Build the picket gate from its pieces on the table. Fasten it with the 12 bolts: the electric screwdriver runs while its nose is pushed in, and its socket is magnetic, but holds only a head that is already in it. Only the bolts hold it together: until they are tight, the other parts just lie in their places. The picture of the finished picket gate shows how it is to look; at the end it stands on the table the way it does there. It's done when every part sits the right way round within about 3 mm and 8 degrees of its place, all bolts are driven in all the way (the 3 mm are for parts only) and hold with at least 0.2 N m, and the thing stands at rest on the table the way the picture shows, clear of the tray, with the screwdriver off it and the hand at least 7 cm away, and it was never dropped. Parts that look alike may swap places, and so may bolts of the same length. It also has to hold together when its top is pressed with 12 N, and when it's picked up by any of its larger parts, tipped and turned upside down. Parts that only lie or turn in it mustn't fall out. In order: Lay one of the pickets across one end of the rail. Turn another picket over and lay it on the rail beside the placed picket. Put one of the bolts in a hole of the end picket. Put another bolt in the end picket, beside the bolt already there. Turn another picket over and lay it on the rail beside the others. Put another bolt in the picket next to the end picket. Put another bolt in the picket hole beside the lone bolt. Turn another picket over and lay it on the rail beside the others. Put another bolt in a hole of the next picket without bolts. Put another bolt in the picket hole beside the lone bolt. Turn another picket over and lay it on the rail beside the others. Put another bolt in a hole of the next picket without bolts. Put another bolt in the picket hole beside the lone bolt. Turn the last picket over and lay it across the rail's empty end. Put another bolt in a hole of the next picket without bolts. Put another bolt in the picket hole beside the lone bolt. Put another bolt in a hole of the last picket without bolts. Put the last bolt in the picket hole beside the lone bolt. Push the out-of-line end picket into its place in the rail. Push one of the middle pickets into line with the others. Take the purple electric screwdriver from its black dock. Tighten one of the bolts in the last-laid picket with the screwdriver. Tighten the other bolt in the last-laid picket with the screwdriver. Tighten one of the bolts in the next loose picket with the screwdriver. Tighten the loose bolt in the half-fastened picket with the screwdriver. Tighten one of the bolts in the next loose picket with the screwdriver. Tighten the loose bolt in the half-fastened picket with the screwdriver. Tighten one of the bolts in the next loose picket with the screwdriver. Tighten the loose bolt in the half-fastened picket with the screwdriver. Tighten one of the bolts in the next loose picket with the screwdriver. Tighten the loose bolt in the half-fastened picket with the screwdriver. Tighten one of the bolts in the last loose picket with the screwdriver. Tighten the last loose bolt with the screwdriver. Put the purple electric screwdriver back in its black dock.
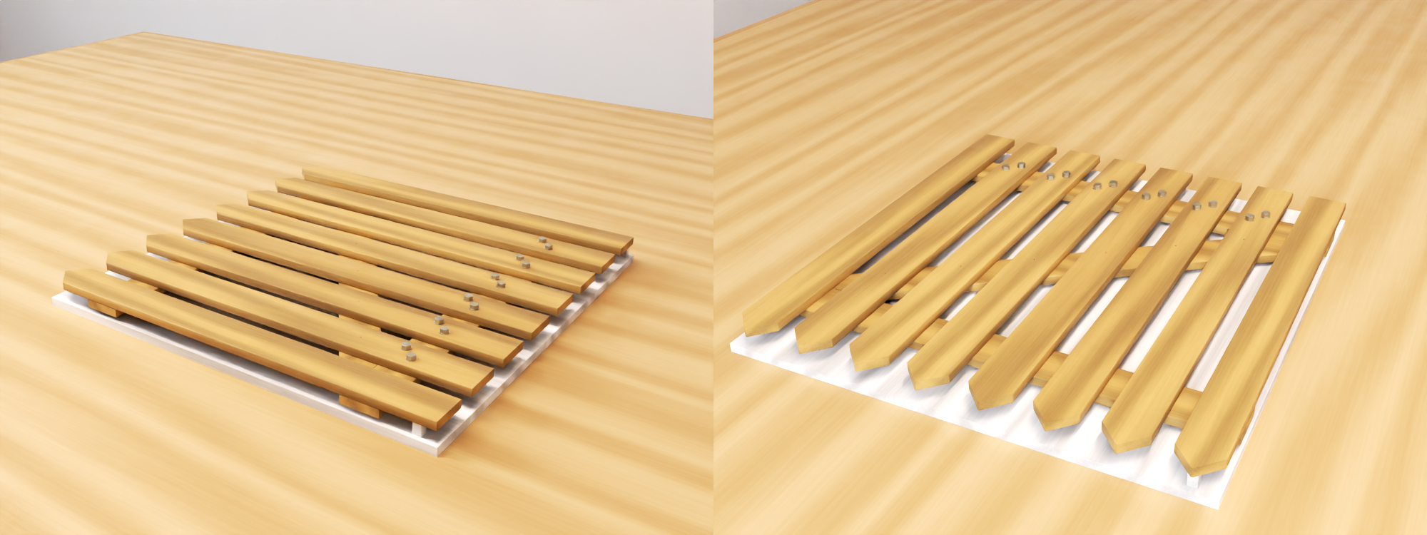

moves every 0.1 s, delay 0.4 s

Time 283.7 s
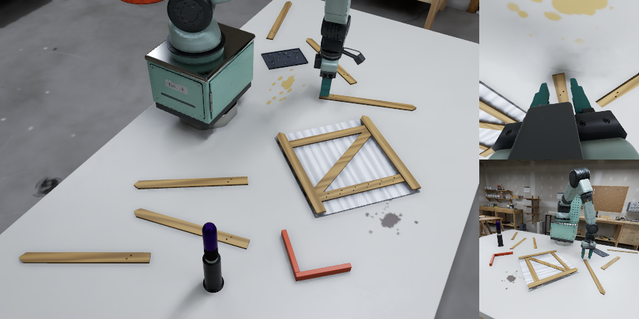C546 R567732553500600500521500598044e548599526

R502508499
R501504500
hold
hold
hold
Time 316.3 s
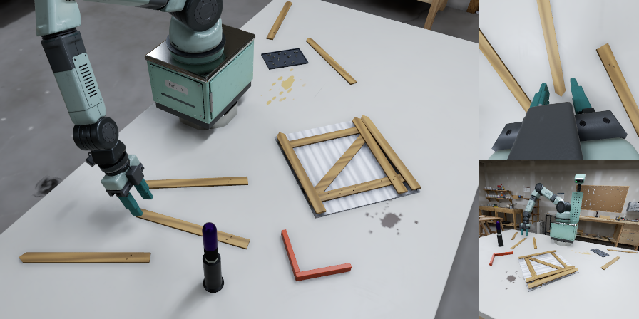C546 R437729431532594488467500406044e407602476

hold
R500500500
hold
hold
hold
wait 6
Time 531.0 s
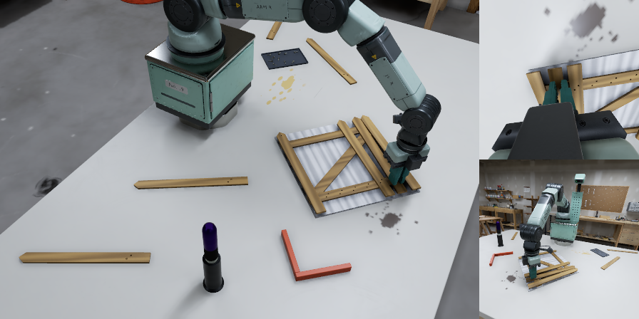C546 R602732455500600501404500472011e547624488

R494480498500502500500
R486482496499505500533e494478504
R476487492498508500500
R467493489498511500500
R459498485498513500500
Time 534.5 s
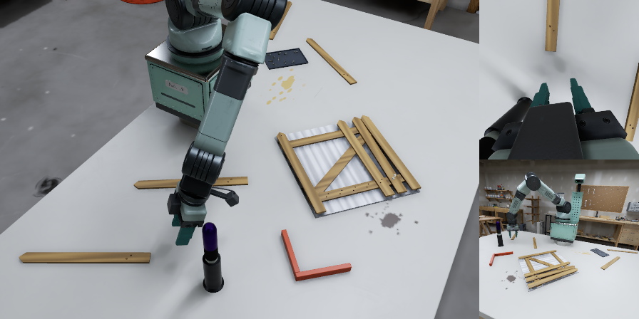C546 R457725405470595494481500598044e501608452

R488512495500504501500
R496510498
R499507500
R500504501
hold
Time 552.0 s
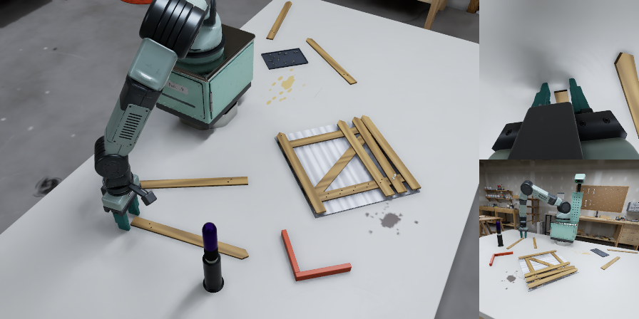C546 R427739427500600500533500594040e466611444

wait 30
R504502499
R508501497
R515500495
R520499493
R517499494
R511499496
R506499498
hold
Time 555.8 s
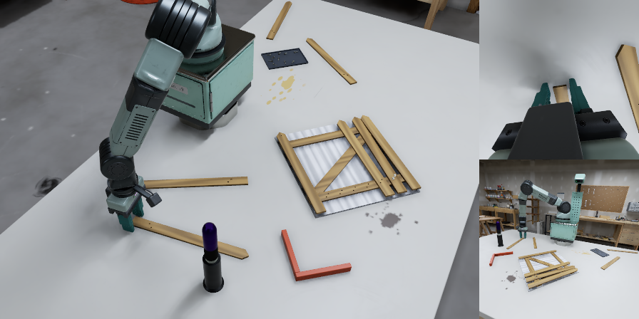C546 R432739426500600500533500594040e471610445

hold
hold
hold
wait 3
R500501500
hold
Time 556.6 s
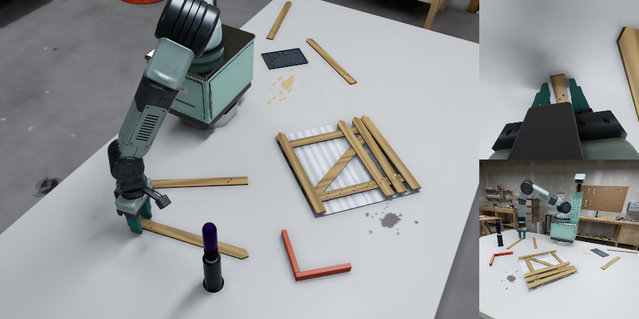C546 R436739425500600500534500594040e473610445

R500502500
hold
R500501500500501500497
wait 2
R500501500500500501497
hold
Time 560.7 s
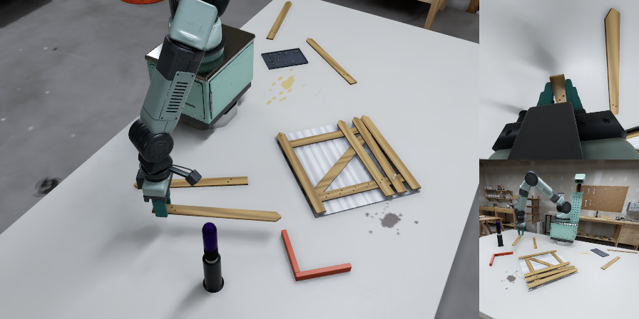C546 R456722424499600499500501600026e486593456

R552499503501476500500
R552500504501476499500
R552501505500475499500
R551501505500476500500
R553500506500477500500
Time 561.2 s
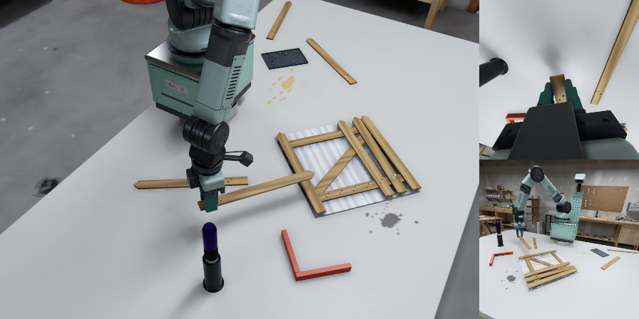C546 R484719425498600500457499590026e502590464

R554500506500477500500
R555499506500477499500
R555499507500478499500
R554500509500478500500
R552500510500479500500
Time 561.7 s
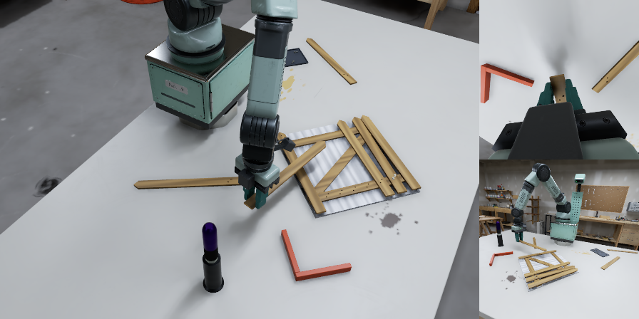C546 R512719428498600499422499563026e515591471

R551500510500480499500
R550501510500480499500
R550502512500481500500
R551503514500481500500
R550505516500482500500
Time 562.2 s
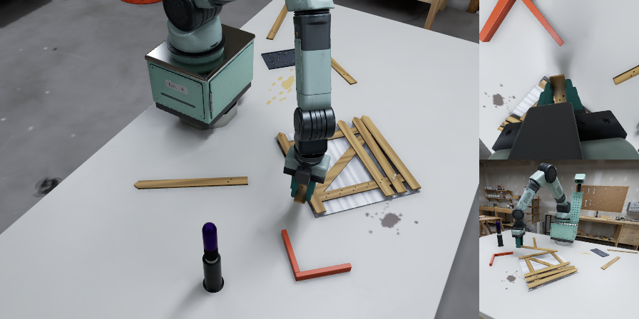C546 R540719432499600499404500528026e527595480

R549505517500482499500
R549505518500482499500
R544506517500484499500
R536509515500488499500
R525513512500491500500
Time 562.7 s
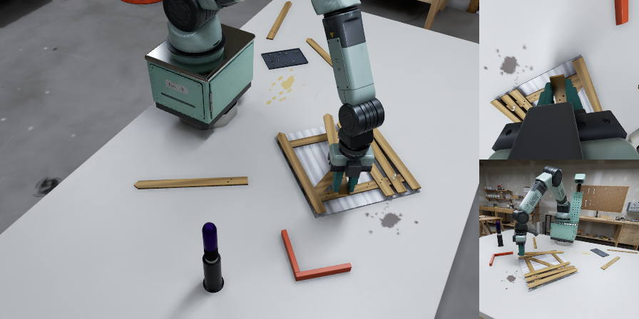C546 R564721439499600498400499497026e535600485

R516516508500494500500
R508515504
R503512501
R501507500
hold
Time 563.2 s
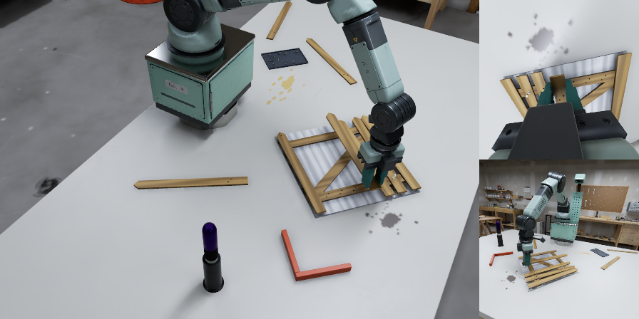C546 R584726447500600498404500473026e544611490

hold
R500500500500499500500
hold
hold
hold
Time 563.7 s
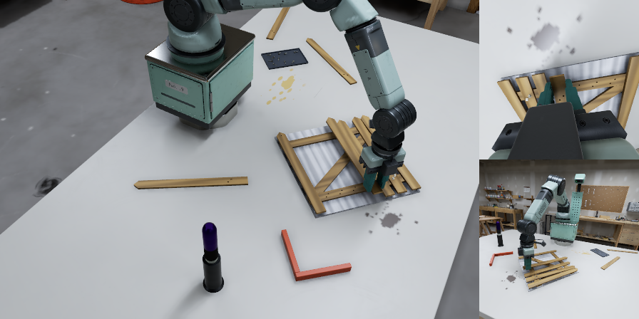C546 R585730448501600498404500472026e545613490

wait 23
R500501500
R500504499
R501507499
R501510499
R501510500
R500508500
R500504500
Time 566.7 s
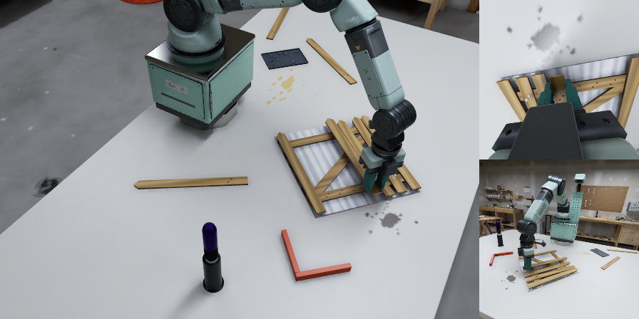C546 R585731447501600498404500471026e545614490

hold
hold
hold
hold
hold
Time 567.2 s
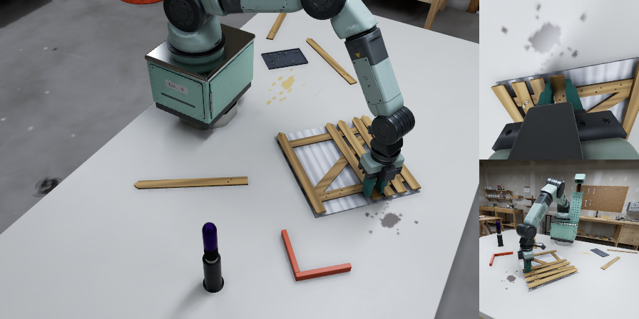C546 R585735447501600498404500472026e545617489

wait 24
R500501500
hold
R500502500
R500502500
R500502500
hold
hold
hold
hold
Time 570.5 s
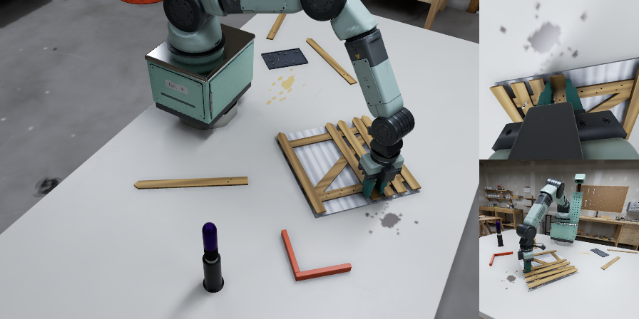C546 R585735447500600499404500471026e545618489

hold
hold
hold
R500502500500501500504
hold
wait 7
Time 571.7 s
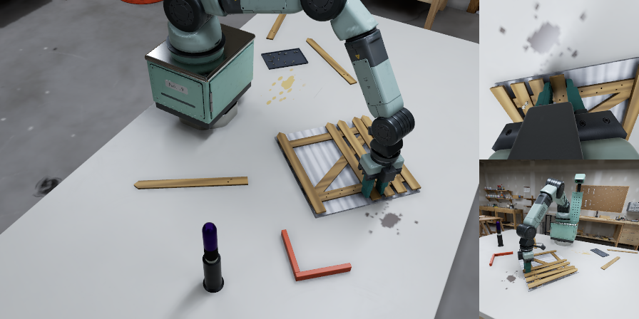C546 R585735447500600499404500472030e545618489

hold
hold
hold
hold
hold
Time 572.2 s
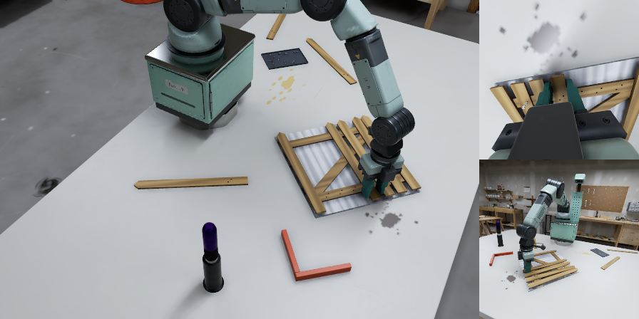C546 R585735447500600499404500472030e545618489

hold
hold
hold
hold
hold
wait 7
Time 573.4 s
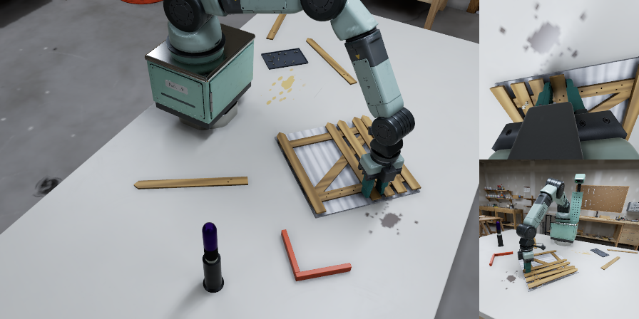C546 R585735447500600499404500472030e546618489

hold
hold
hold
hold
hold
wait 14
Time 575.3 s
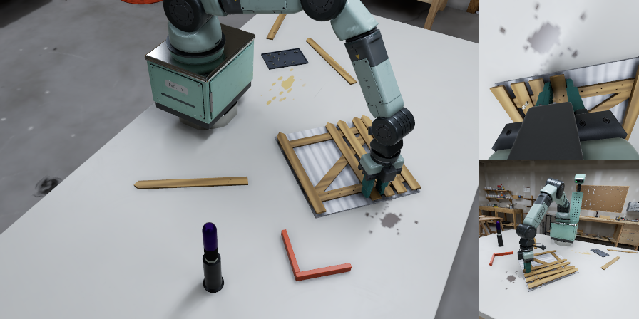C546 R585735447500600499404500472030e546618489

hold
hold
hold
hold
hold
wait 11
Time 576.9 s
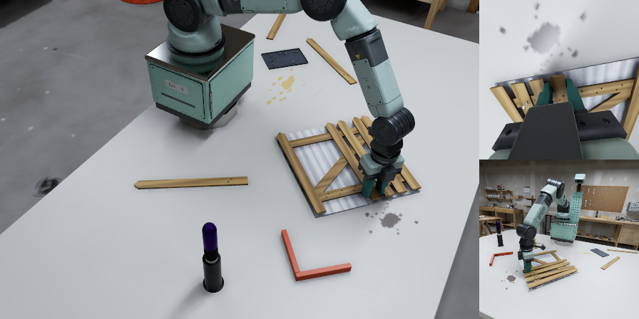C546 R585735447500600499404500472030e546618489

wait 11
R500500500
R500497500
R500493500
R500489500
R502487505
R504486511500500500497
R507489521500501500500
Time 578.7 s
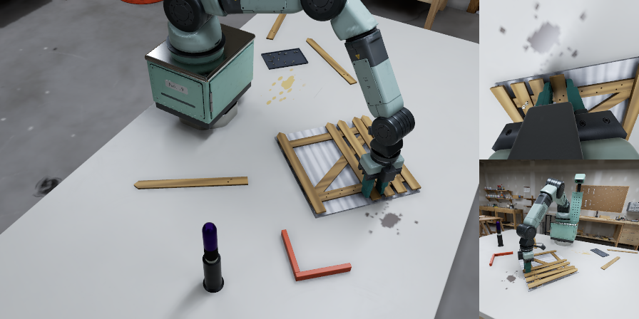C546 R585735447500600499404500472030e545617489

R510492529500502500500
R513493540500502500500
R512494546500503501497
R512495552500503501500
R511496553500503500497
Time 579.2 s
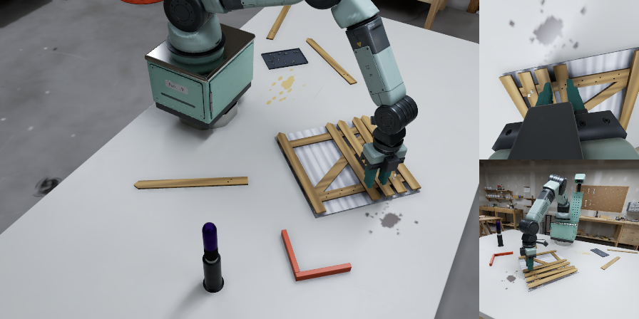C546 R587728454501600499404500473027e546611495

R509496551500503500500
R506497551501503500497
R504497551501503500500
R503496551500503500497
R500498552500503500500
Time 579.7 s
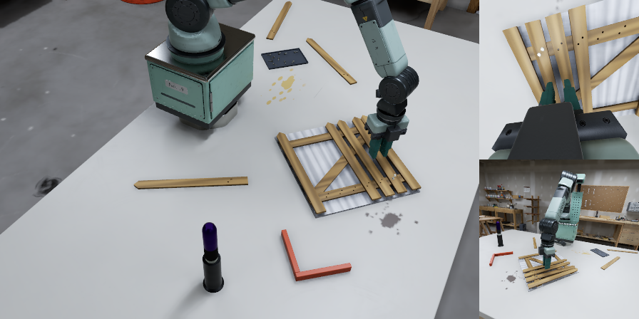C546 R593726479500600498402500478021e549605513

R497499552500503500497
R495500553500503501500
R493500553501503501497
R490500552501503500500
R487501551500503500500
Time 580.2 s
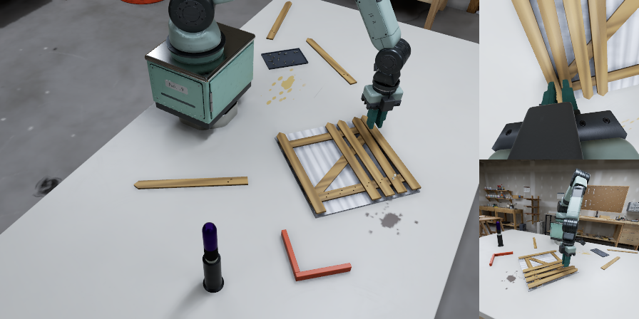C546 R594724506500600499401500484012e549601531

R485501551500504500500
R483501550500504500500
R480500549501503500500
R478500548501503500500
R476500548500504500500
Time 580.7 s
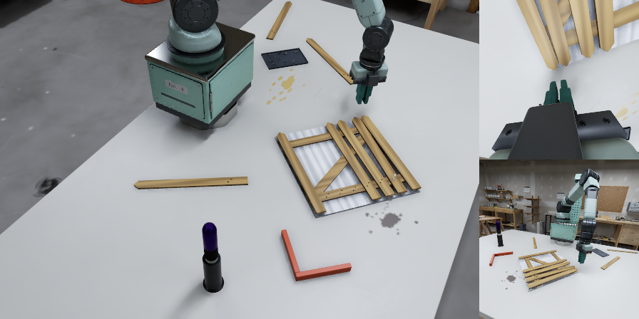C546 R589725534500600499401500490008e545598549

R476501546500504500500
R474500543500503500500
R470498540500503500500
R466498540500503500500
R464500539500504500500
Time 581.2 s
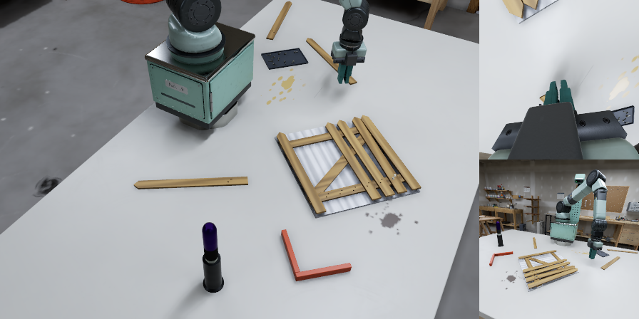C546 R579725557500600500400500496008e539596563

R462503537500504500500
R460505536500504500500
R458505534500504500500
R458505531501504500500
R459506527501503501500
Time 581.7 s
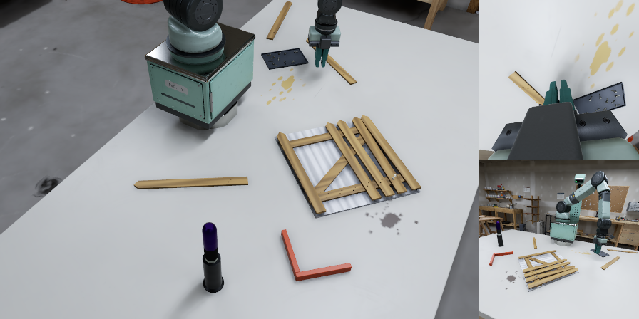C546 R563724579500600500400500502008e527592578

R463507522500503501500
R473509516500503500500
R482511510
R492510505
R497507502
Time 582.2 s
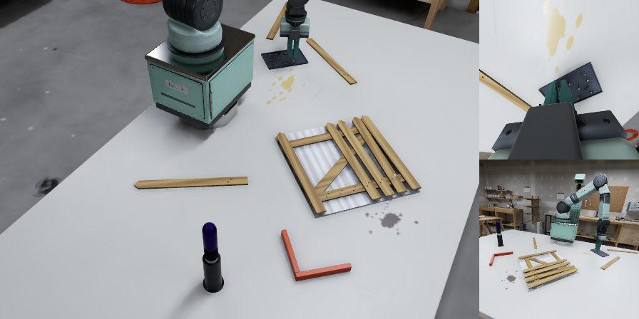C546 R541727596500600500400500509008e515591589

R499504500
hold
hold
hold
hold
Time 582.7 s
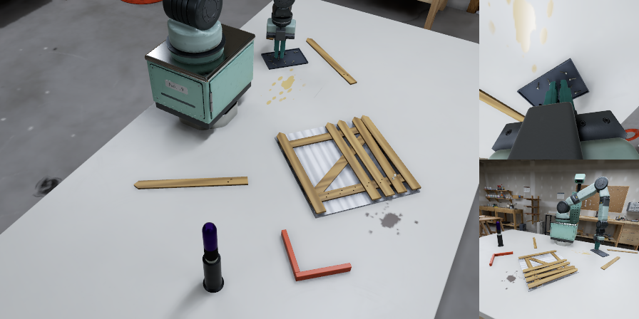C546 R533732601500600500401500512008e513595593

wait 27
R500502501
R500505502
R500509502
R500512502
R500512502
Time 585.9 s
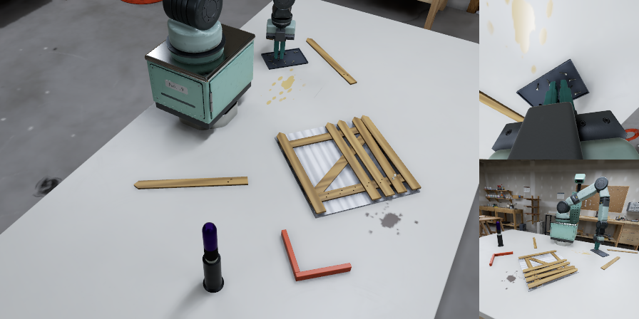C546 R533732601500600500401500512008e513595593

R500508501
R501505500
hold
hold
hold
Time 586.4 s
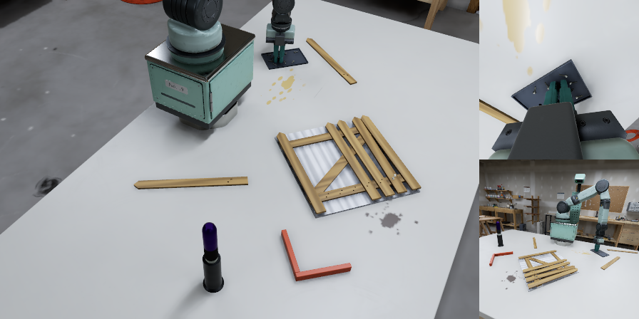C546 R533737602500600500401500512008e516599594

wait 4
R500501500
hold
R500501500500500500492
hold
hold
R500502500
hold
R500501500
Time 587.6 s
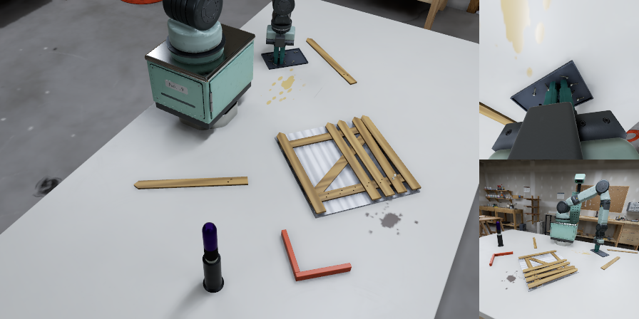C546 R533738602500600500401500512008e517600594

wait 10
R500500501
R500499501
R500496500
R499491500
R501488500
R506486500
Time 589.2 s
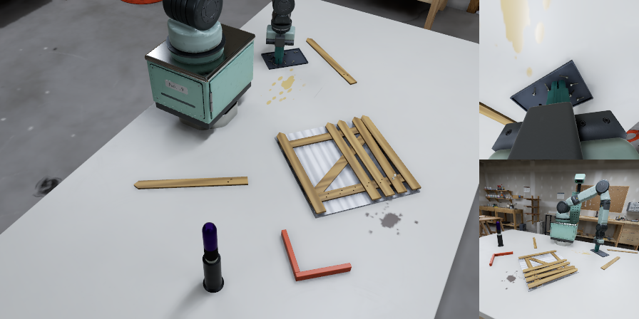C546 R533738602500600500401500512002e516600594

R513486499500499500500e489493502
R523487498499498500500
R533488496500497500500
R542489492500497500500
R548490489500497500500
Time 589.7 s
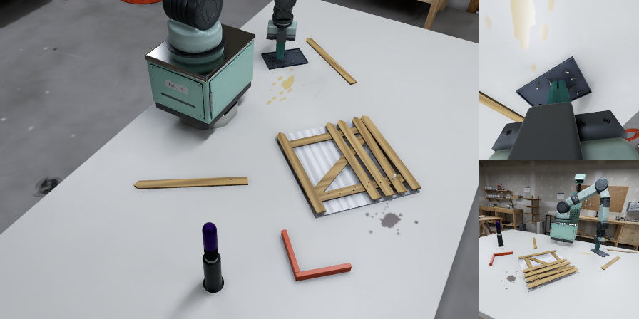C546 R534733602500600501401500512002e514596594

R547491488500496500500
R547492484500496500500
R544494481500497500500
R544496476500497499500
R542498472500496499500
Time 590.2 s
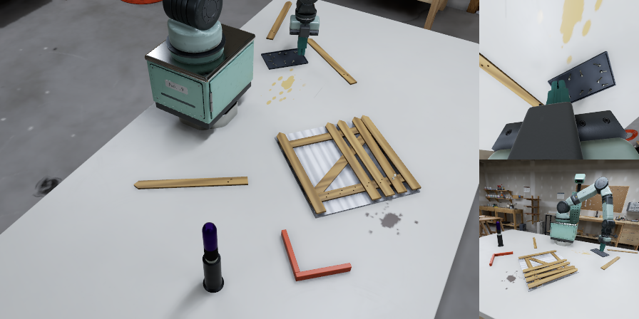C546 R555727598500600500400500506002e515596592

R540500469500496500500
R538500467501496500500
R535500465501496500500
R531500463500497500500
R527501461500497500500
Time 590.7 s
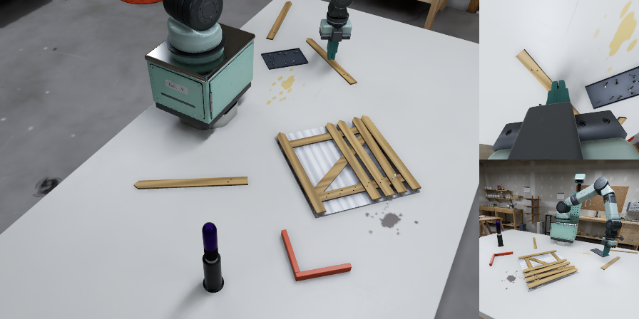C546 R578724586500600500400500499002e527600585

R524501458500496500500
R521500456500496499500
R518499455500496499500
R515499454500497500500
R512499453500497500500
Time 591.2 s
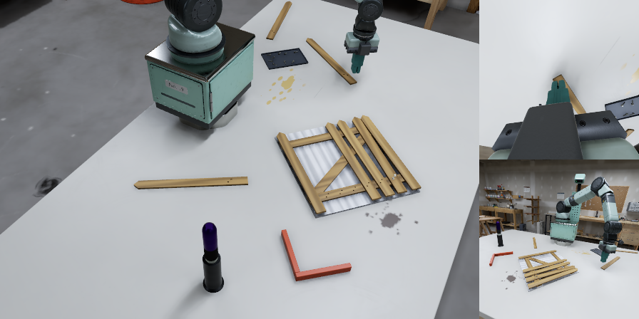C546 R596725564500600501400500492002e542605568

R508500450500496500500
R504501451500496500500
R500502451500496500500
R497503451500496500500
R493503452500497500500
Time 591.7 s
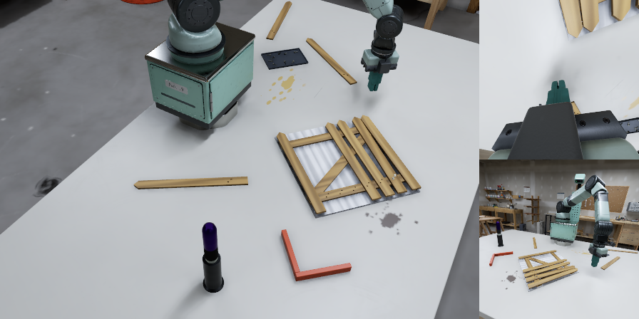C546 R603724539500600501401500485002e549606552

R490502451500497500500
R489503453500497500500
R490506458500497500500
R491509468499497500500
R493510477
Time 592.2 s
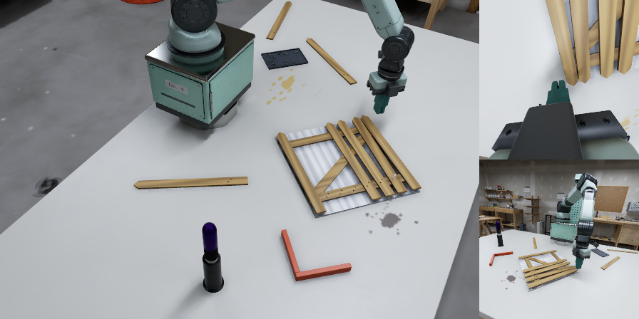C546 R601726516500600501402500479002e551606538

R496510486500499500500
R498508495
R499506499
hold
hold
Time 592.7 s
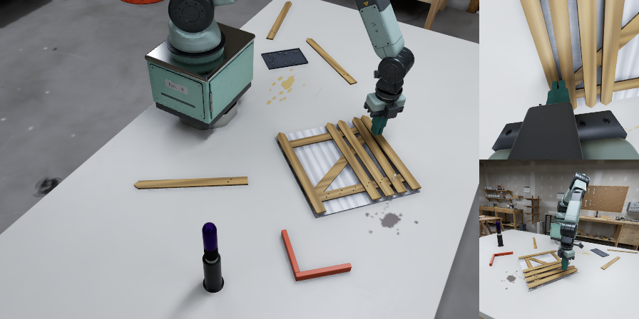C546 R597729498500600500403500475002e552607525

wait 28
R500499500
R500497500
R500494499
R500491499
R499488501
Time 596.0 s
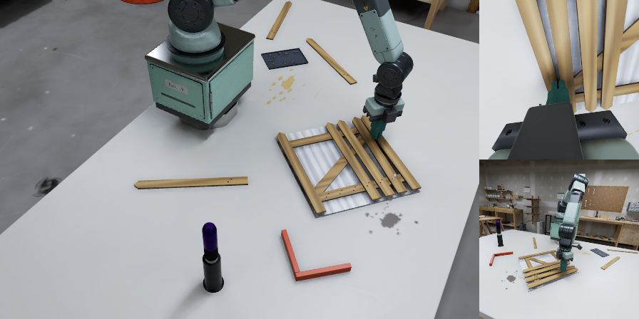C546 R597731498500600501403500474002e553609523

R498487503500500501500
R495489506501499502500
R492491511502499504500
R488496516503499505500
R485500520504499506500
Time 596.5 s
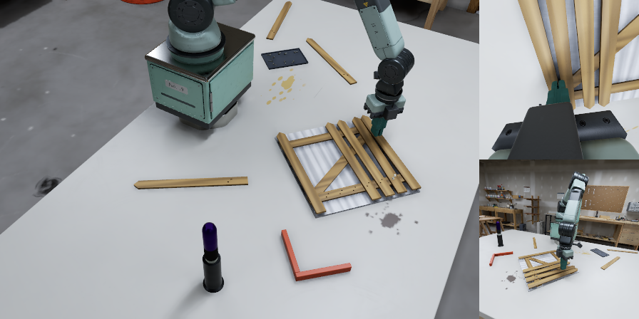C546 R596728498500600501403500474002e551606523

R483507521504499507500
R485513519503499506500
R488516515503499505500
R492516510502499504500
R495513506
